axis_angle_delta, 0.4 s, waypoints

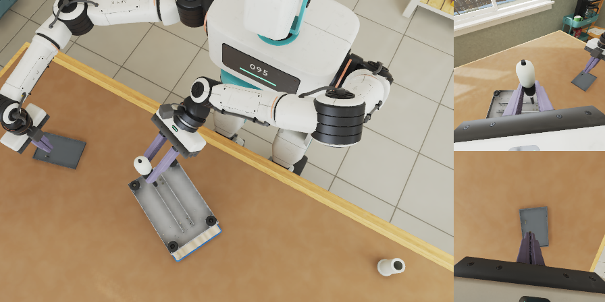R 521 -505 86, 1 0 -100, -100 -1 -1, 2. L 473 -128 291, 74 -27 -62, -34 -94 0, 29. Base. Camera 624 176 1220, -30 -16 -94, -49 87 0

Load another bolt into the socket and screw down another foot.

right position: -1.1 1.4 3.6; rotation: -0.02 0.00 1.00 44.0; gripper: 0.0
left position: 0.0 0.0 0.0; rotation: 0.01 -0.86 -0.51 0.5; gripper: 0.0
base: -0.1 0.0 0.0
